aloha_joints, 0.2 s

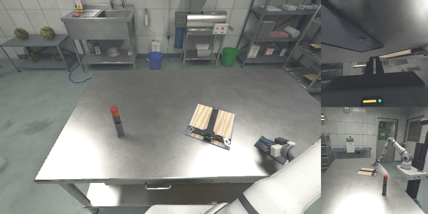R joints 61 49 110 91 54 25, 482 -388 46, 81 20 -54, -25 97 -1, 6. Torso joints 455. Base. Head 0 43. Camera 6 150 731, 73 1 -69, 1 -100 0
[1.064, 0.854, 1.922, 1.581, 0.942, 0.429, 0.06, 0.455, 0.000, 0.000, 0.000, 0.008, 0.756]

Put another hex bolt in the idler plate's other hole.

[0.956, 0.739, 2.016, 1.570, 0.772, 0.492, 0.03, 0.455, 0.000, 0.000, 0.000, 0.009, 0.756]
